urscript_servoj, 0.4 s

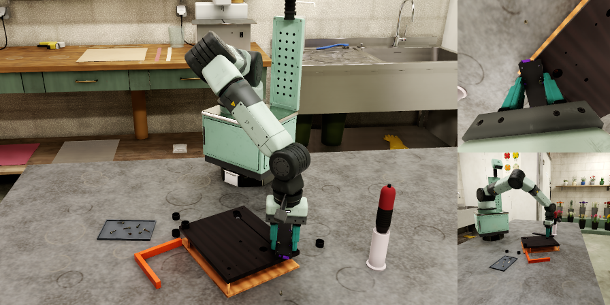R joints -20 69 46 89 -62 51 -123, 352 375 68, 0 -1 -100, 55 -84 1, 40. Camera 1141 840 712, -71 -58 -40, -63 78 0
servoj([-0.3528, 1.2107, 0.8071, 1.5509, -1.0771, 0.8827, -2.1463])
rq_move(146)

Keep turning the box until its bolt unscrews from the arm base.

servoj([-0.3283, 1.2246, 0.8426, 1.5706, -1.1263, 0.9017, -2.4328])
rq_move(251)
